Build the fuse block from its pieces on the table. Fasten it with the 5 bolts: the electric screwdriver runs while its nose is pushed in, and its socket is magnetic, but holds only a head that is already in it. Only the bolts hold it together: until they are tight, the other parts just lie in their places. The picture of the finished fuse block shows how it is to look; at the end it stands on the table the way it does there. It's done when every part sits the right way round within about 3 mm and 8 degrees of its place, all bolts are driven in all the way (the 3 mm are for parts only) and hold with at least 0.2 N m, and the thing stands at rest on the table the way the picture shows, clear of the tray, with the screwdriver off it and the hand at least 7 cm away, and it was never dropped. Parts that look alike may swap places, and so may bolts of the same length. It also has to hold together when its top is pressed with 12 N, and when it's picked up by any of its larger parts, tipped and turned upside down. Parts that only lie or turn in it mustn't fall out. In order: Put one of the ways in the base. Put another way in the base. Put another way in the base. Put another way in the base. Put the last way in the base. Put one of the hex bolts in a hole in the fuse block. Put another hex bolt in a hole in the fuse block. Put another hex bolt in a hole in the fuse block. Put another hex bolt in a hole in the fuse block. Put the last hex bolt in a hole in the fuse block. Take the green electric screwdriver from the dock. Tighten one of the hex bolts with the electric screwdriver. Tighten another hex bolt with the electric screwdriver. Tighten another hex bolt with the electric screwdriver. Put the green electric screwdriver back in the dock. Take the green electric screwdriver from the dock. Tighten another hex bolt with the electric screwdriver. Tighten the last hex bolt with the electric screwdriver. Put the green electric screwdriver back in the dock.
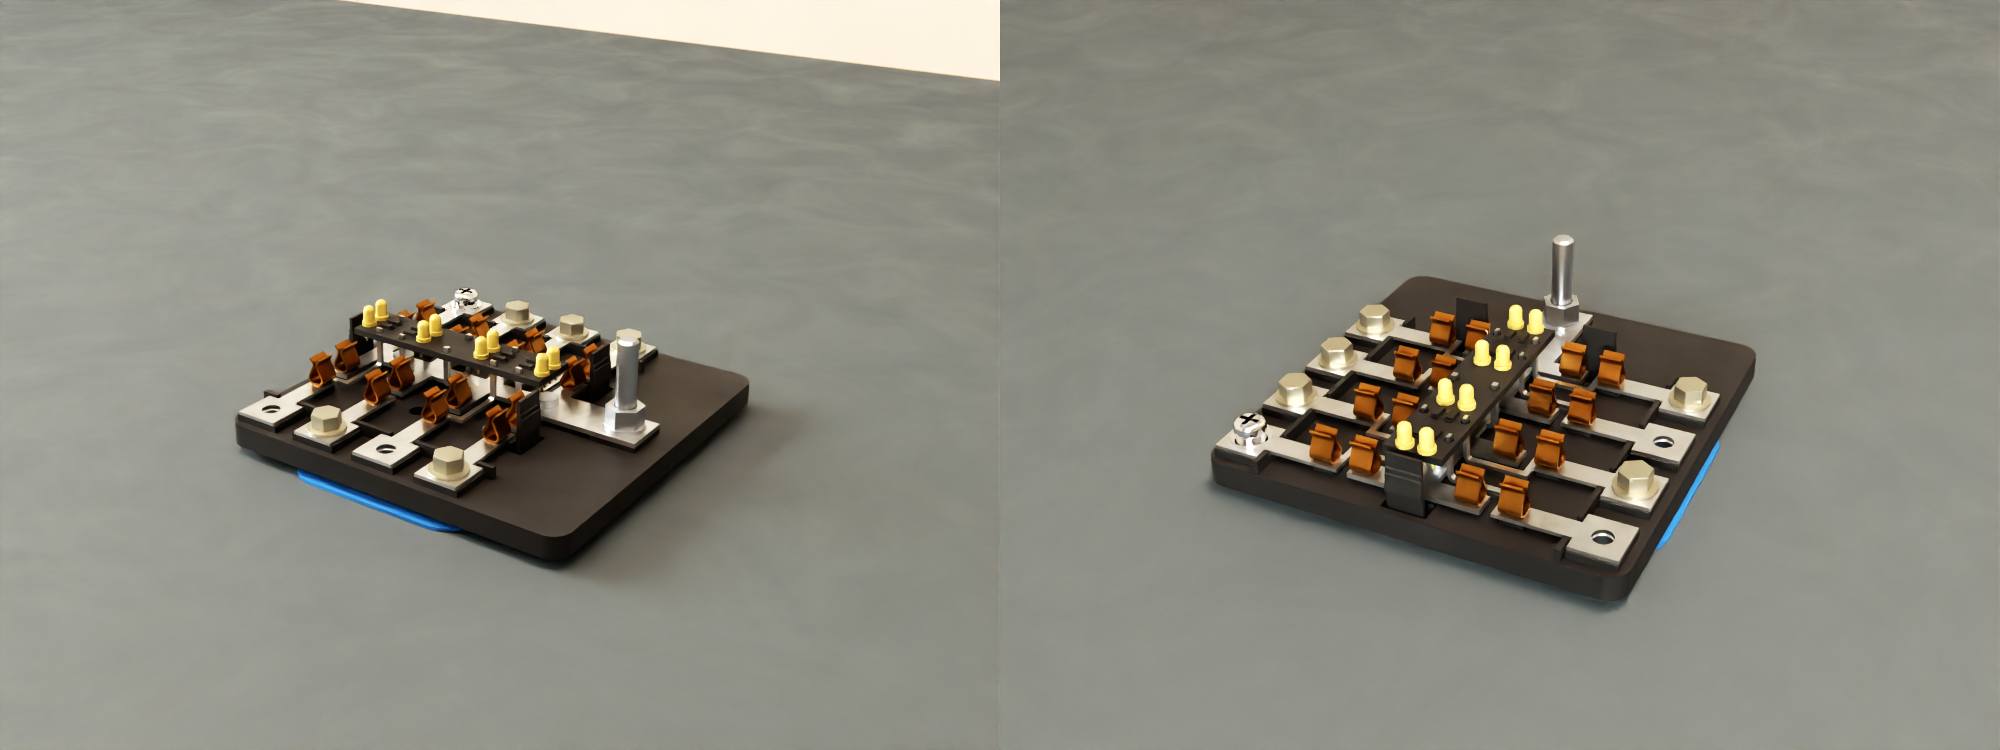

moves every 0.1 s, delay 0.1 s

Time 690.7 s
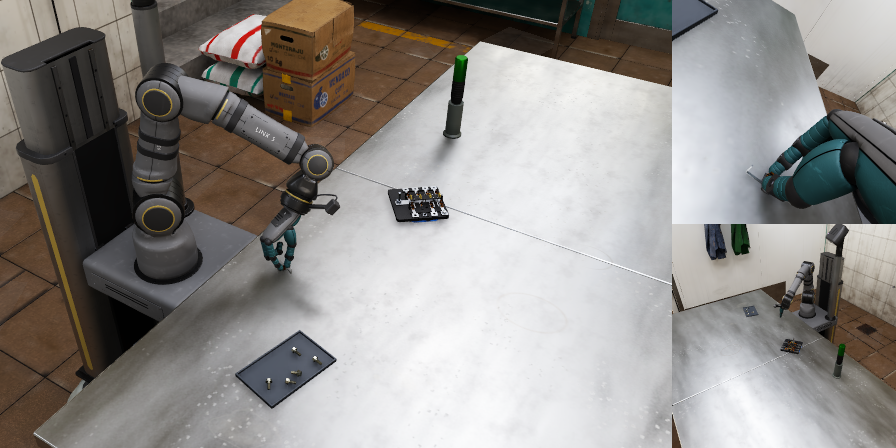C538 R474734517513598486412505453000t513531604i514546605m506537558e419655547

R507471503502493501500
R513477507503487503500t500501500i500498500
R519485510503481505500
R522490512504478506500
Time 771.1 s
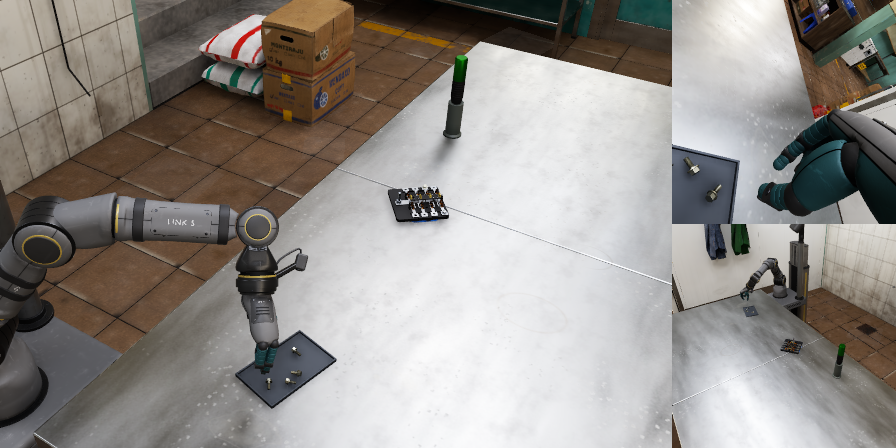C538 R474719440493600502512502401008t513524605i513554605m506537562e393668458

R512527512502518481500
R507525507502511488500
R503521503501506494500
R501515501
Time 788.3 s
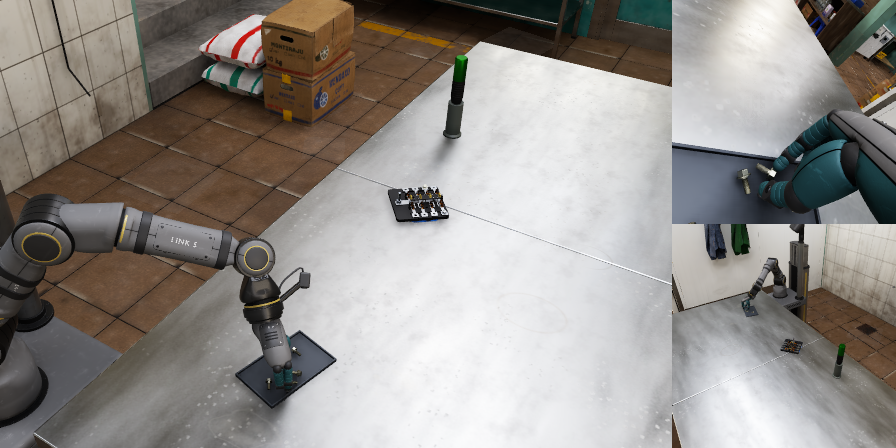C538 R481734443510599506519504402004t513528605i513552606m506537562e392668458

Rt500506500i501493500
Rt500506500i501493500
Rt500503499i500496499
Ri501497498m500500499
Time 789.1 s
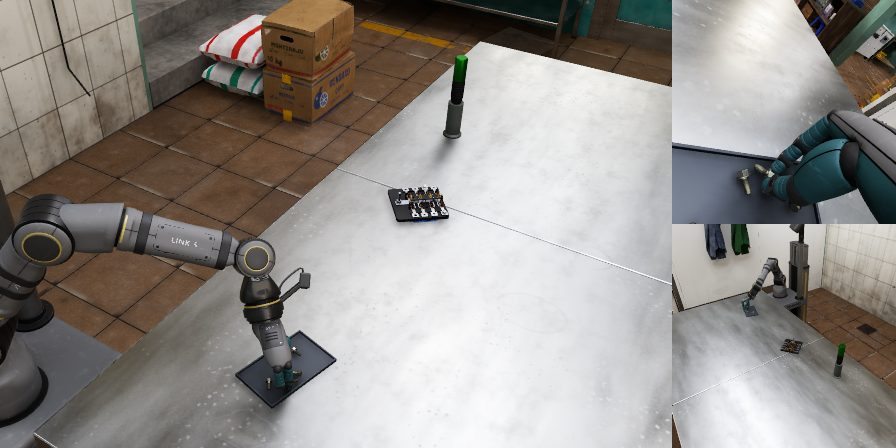C538 R481734443510599506519504402000t512531605i514548606m506537561e392668458

hold
hold
hold
hold
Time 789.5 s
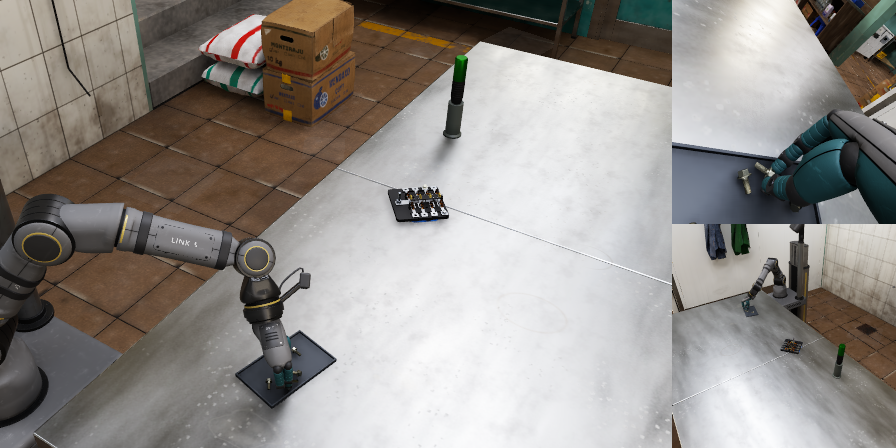C538 R481734443510599507519504402000t513531605i513549605m506537560e392668458

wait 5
Ri500498500
hold
R500499499
R500498499
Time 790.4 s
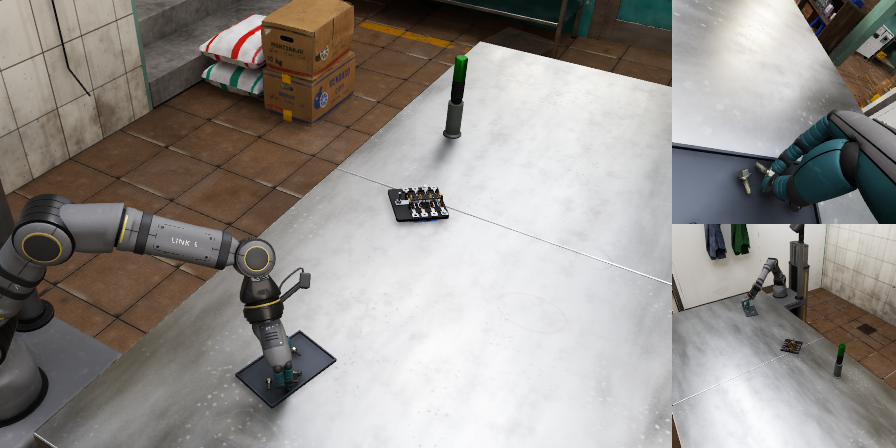C538 R481734443510599507519504402000t513531605i513549606m506537560e392668458

R500495499
R499490499
R499484499
R499479499
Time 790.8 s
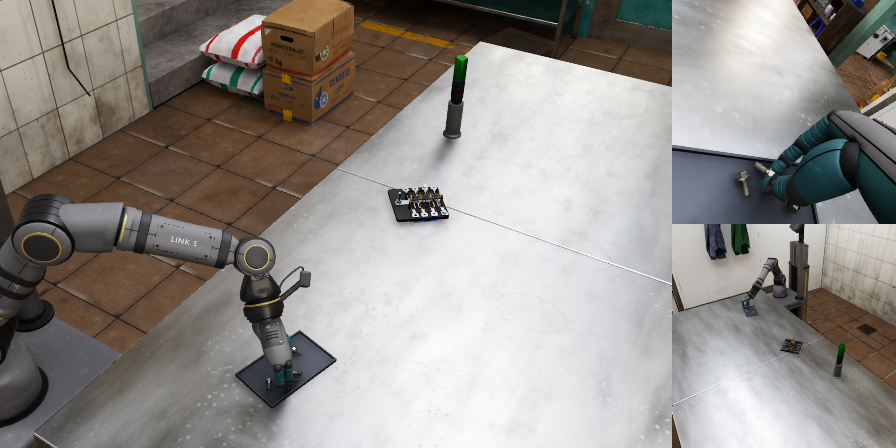C538 R481733443510599506519504402000t513531605i513549606m506537560e392668458

R499475500
R500473500
R500476500
R500480499
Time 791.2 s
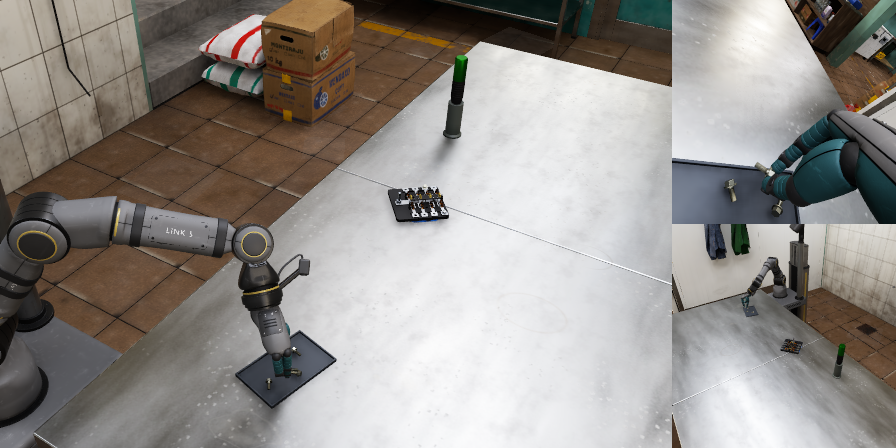C538 R481724443510599507519505402000t513531605i513549606m506537560e390666458

R500487499
hold
hold
hold
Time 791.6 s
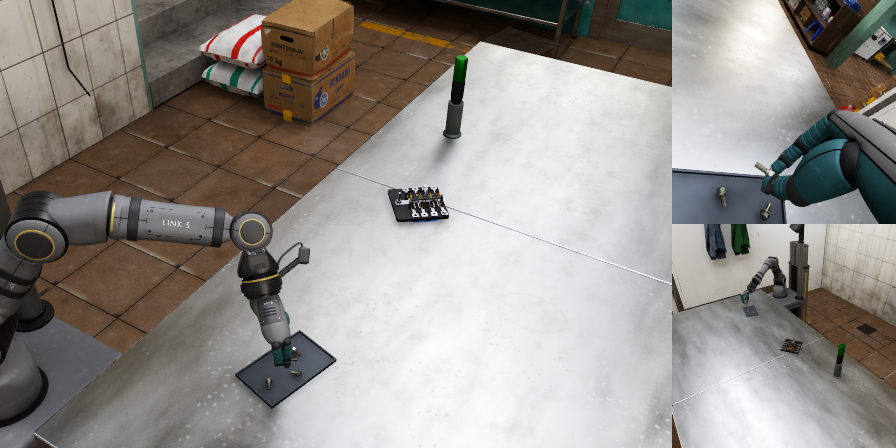C538 R481720443510599507519505402000t513531605i513549606m506537560e390666458

hold
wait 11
B500505500
B500514500
B500525500
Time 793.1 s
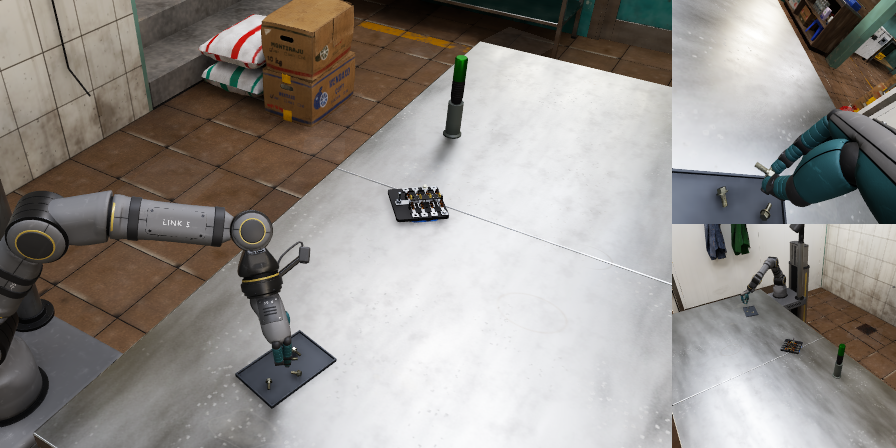C538 R482720445510599507519505402000t513531605i513549606m506537560e391666460

B500535500
B501545499
B501554499
B501561500
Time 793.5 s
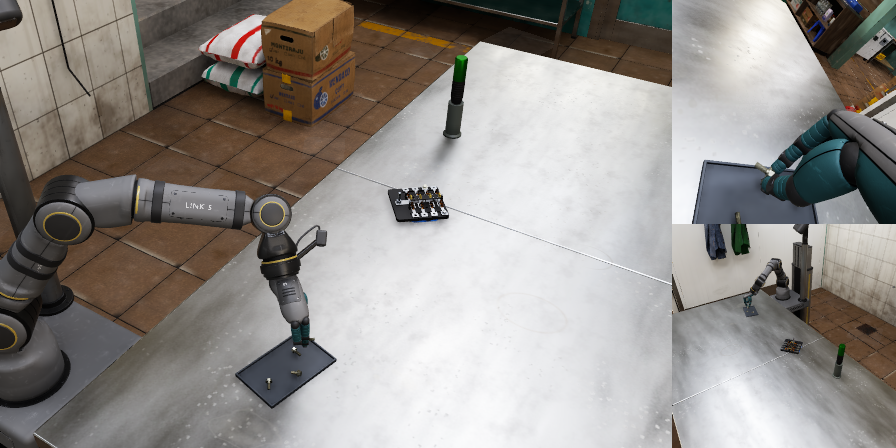C538 R489720456510599507519505402000t513531605i513549606m506537560e397666469

B500566500
B500571499
B501574499
B501575499
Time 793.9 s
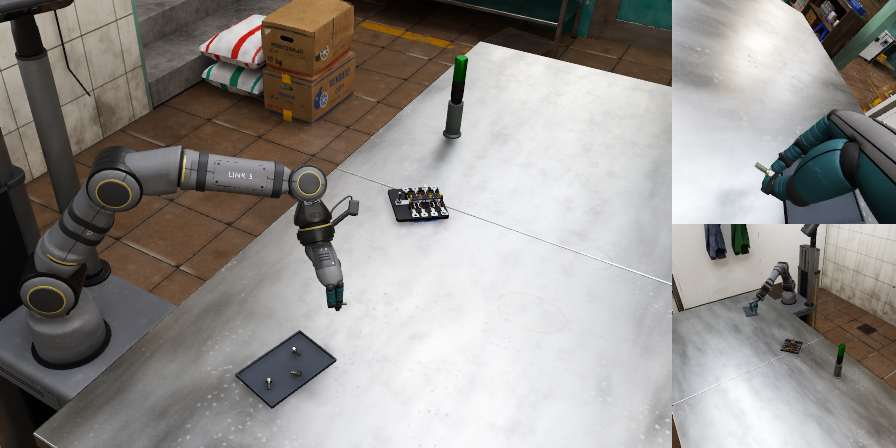C538 R505720483510599506519505402000t513531605i513549606m506537560e414666497

B501574500
R499499499 B500572500
B501569500
B501563499
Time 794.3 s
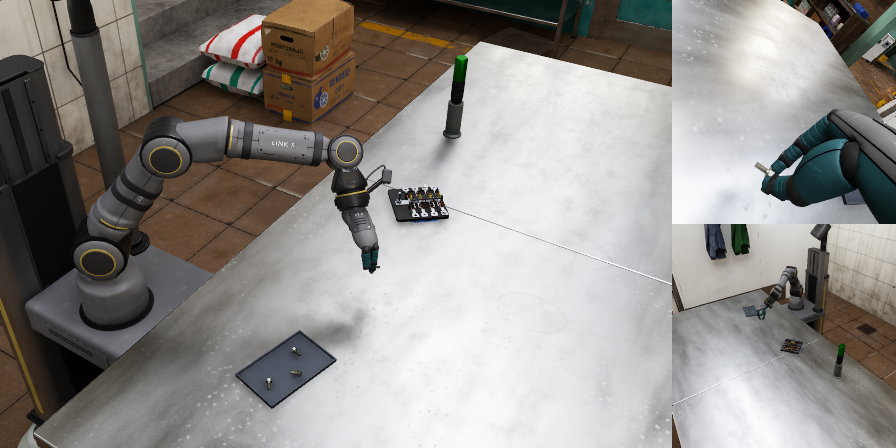C538 R520720507510599506519504402000t513531605i513549606m506537560e429666522

B501557499
B500549499
B500540500
B500529500
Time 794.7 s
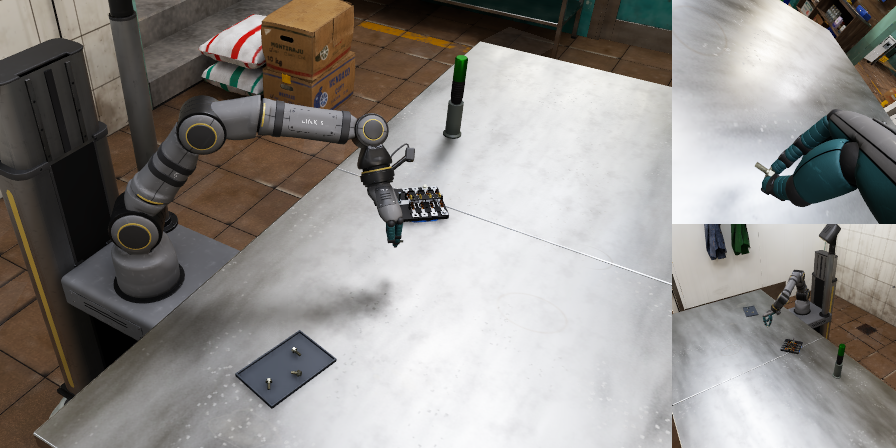C538 R531720524510599506519504402000t513531605i513549606m506537560e440666539

B500519500
hold
hold
hold
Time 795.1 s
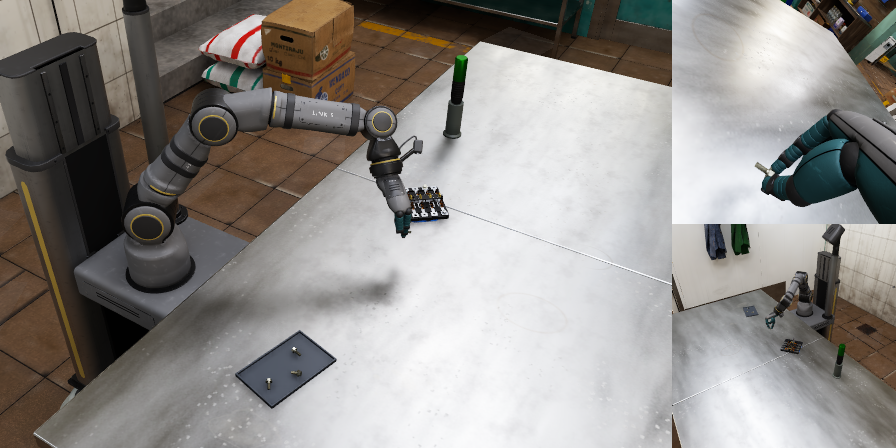C538 R533720528510599506519504402000t513531605i513549606m506537560e442666543

hold
hold
hold
hold
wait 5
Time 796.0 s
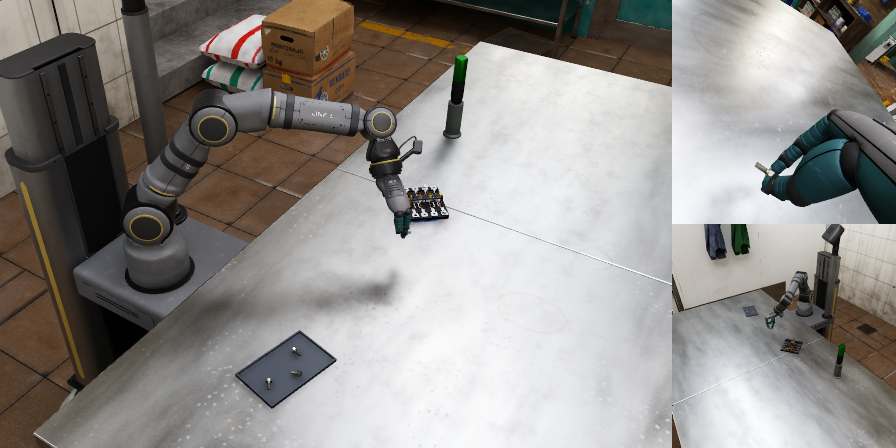C538 R533720528510599506519504402000t513531605i513549606m506537560e442666543

Rt500502499
hold
hold
hold
hold
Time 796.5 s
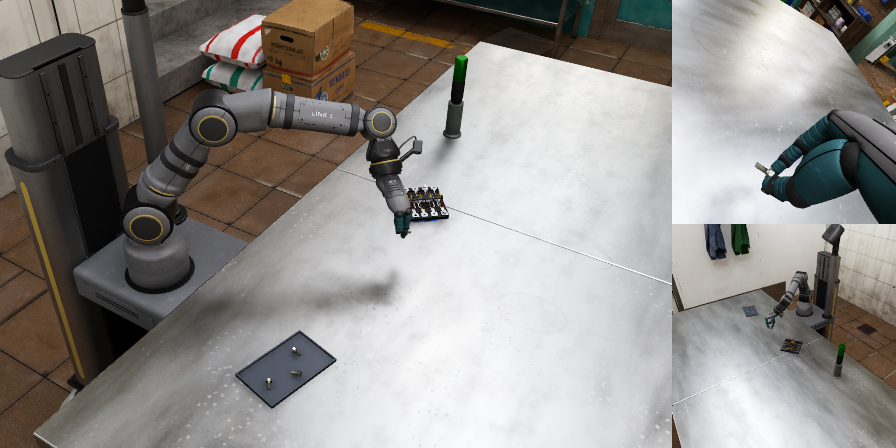C538 R533720528510599506519504402000t513531604i513549606m506537560e442666543

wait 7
R500499500500499500500
R501498502499496502500
R502497504498492505500
R504497508496487509500
R505498510495484511500
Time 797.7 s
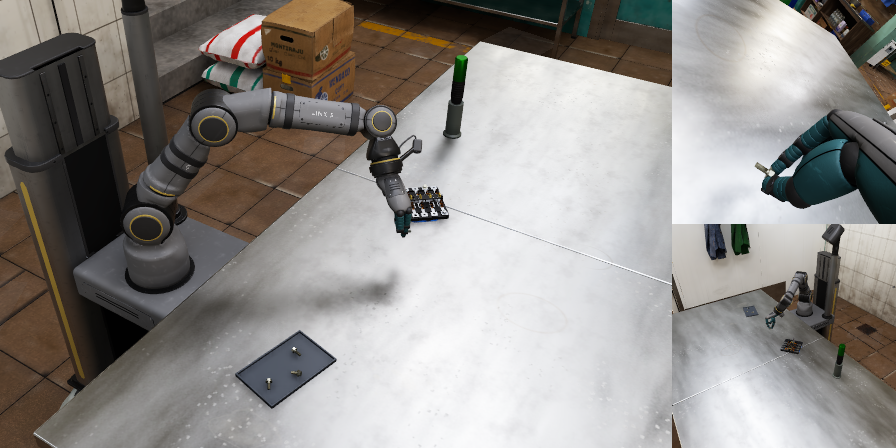C538 R534720529507600506523504403000t513531604i513549606m506537560e443667543

R505499512494481512500
R505500512494481512500
R505500512494480512500
R505500513494481512500
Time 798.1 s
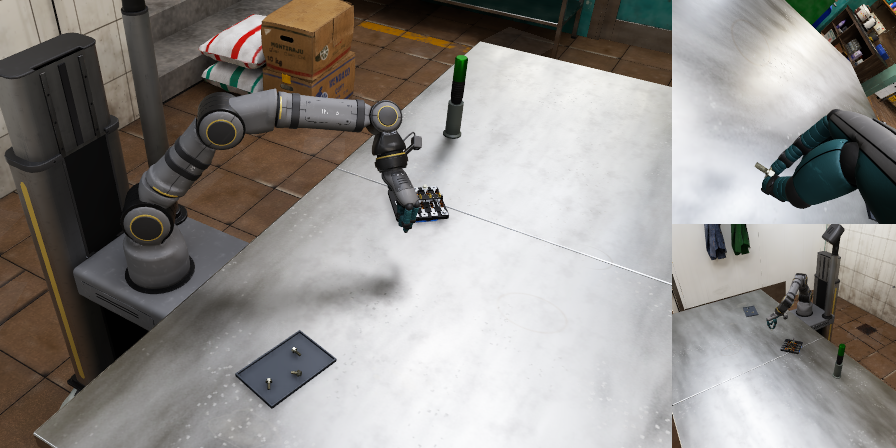C538 R535719533493600499542502409000t513531604i513549606m506537560e446669545

R506499513493480511500
R505500513492481511500
R505499513492480510500
R505500513491481510500
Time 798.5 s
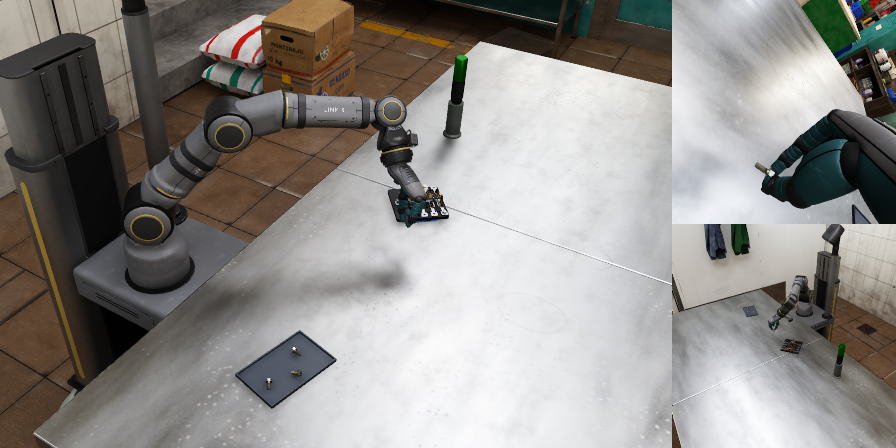C538 R536719536483598489559502419000t513531604i513549606m506537560e449671546

R505500513491480509500
R505500513490481509500
R504500513489481508500
R504500513489481508500
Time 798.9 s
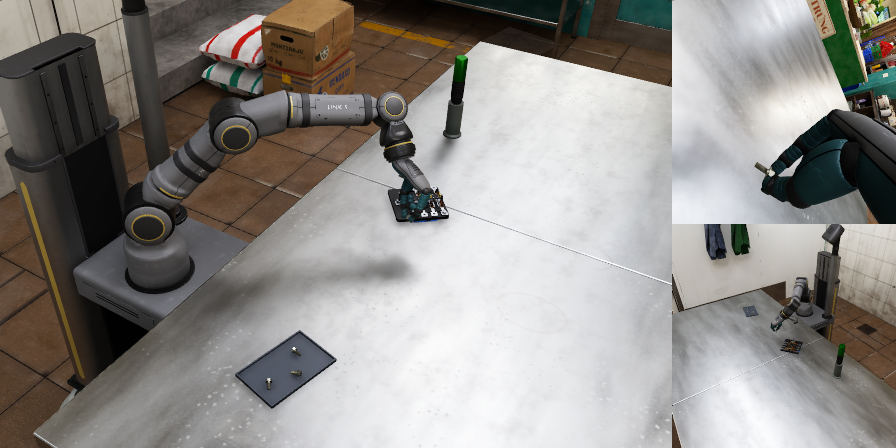C538 R538719540476594475575501434000t513531604i513549606m506537560e450673548

R503500513488480507500
R503501513488480507500
R503501514488480506500
R503501514488481505500
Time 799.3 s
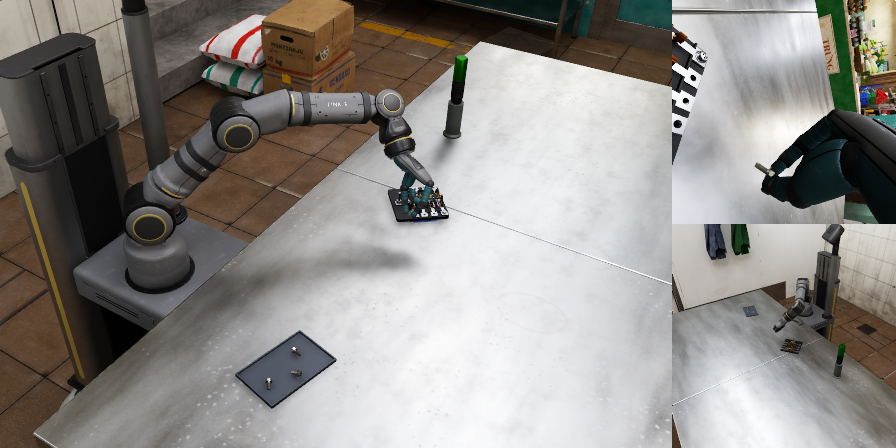C538 R539719545476586455589500454000t513531604i513549606m506537560e450674551

R503500514488481504500
R503501513487480503500
R502500513487480503500
R502501513487480502500
